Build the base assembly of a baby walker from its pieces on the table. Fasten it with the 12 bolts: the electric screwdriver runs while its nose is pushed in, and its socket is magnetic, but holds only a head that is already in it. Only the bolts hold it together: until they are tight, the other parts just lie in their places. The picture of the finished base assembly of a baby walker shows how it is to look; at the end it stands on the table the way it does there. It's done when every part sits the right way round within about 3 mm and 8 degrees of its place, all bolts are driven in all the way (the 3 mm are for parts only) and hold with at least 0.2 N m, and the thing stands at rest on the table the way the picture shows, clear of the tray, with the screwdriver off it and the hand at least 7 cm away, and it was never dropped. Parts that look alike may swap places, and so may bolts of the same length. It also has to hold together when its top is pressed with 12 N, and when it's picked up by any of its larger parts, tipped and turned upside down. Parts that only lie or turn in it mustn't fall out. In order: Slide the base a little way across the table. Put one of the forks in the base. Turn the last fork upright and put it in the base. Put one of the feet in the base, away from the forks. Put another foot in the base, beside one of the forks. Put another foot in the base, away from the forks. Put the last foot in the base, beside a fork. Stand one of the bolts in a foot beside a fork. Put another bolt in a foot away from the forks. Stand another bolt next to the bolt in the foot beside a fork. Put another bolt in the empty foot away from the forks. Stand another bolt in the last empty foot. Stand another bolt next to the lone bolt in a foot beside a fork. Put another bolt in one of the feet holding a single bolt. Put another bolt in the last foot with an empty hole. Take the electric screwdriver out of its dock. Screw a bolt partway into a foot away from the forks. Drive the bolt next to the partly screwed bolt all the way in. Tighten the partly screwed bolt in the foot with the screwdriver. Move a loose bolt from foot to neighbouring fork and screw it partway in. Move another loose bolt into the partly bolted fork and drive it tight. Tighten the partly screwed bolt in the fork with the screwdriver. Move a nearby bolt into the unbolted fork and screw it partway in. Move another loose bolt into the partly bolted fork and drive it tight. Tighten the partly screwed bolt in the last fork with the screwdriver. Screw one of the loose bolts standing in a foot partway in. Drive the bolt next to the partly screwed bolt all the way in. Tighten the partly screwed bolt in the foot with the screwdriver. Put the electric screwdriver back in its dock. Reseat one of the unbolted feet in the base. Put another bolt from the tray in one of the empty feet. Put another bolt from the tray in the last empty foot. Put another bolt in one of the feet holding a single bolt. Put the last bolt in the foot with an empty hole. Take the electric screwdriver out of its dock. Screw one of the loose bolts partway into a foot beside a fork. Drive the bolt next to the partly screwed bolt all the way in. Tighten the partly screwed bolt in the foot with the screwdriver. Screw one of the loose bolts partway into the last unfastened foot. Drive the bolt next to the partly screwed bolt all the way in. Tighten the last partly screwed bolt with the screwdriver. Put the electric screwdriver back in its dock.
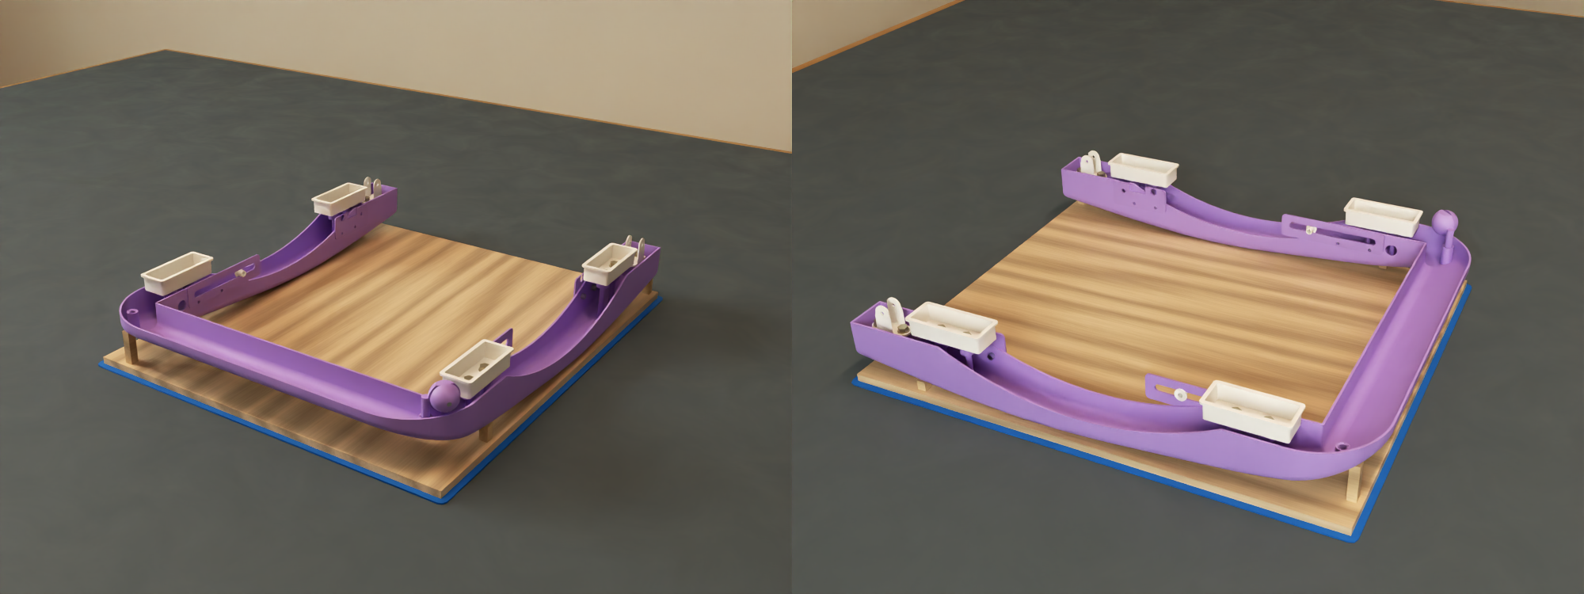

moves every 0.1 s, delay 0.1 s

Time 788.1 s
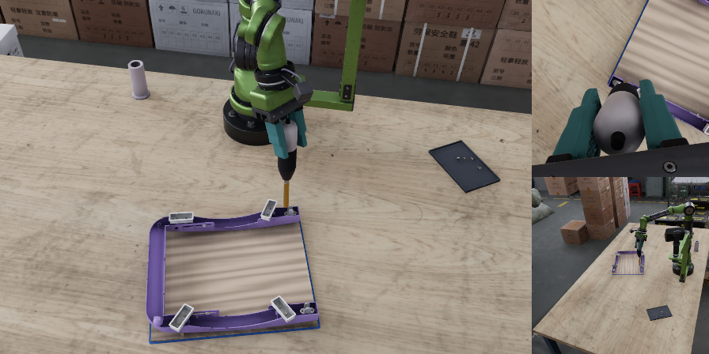C546 R511682444520595477425500434036e496610533

R499496458499502500500
R499498457499503500500
R499499456499503500500
R499499455500503500500
R499499455500503500500
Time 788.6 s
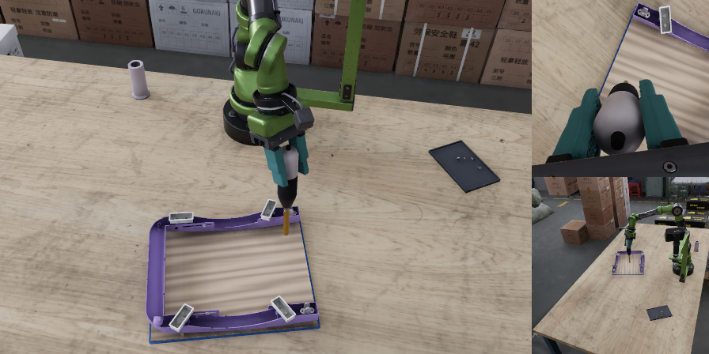C546 R510679422519595476422499437036e492612512

R499499456499502500500
R498499456499502500500
R499500458499502500500
R499502462499503500500
R499505469
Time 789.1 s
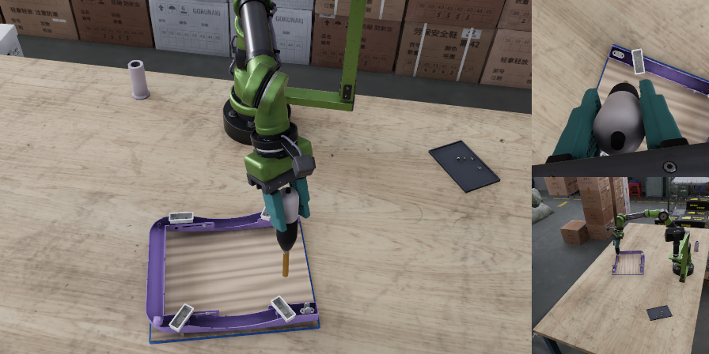C546 R510680398518595475420500441036e492623490

R499510479
R500511488
R500508495500501500500
R500503498
R500501500
